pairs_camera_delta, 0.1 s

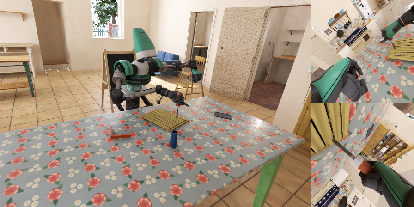R 199 1 1287, 44 47 -76, 85 6 53, 0, tips 33 78 94, 29 110 121, 5 34 71, -9 30 66, -21 28 65. L 362 -182 1588, 0 99 14, -22 -13 97, 3, tips 18 -34 107, 18 -60 108, 6 -43 74, -10 -40 66, -21 -39 59. Base. Camera 1424, 6 -92 -38

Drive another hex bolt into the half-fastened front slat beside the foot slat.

R: position x=+22 y=+6 z=-12 rotation rx=+0.3 ry=-0.2 rz=-0.1 thumb thumb_x=+0 thumb_y=+1 thumb_z=+0 index index_x=-1 index_y=+0 index_z=+0 middle middle_x=+0 middle_y=+12 middle_z=-12 ring ring_x=-2 ring_y=+13 ring_z=-12 little little_x=+0 little_y=+12 little_z=-20 | L: position x=+0 y=+0 z=+0 rotation rx=+0.0 ry=+0.0 rz=+0.1 grip=-1 thumb thumb_x=+0 thumb_y=+0 thumb_z=+0 index index_x=+0 index_y=+1 index_z=+0 middle middle_x=+0 middle_y=+0 middle_z=+0 ring ring_x=+0 ring_y=+0 ring_z=+0 little little_x=+0 little_y=+0 little_z=+0 | base forward=+0 left=+0 turn_left=+0.0
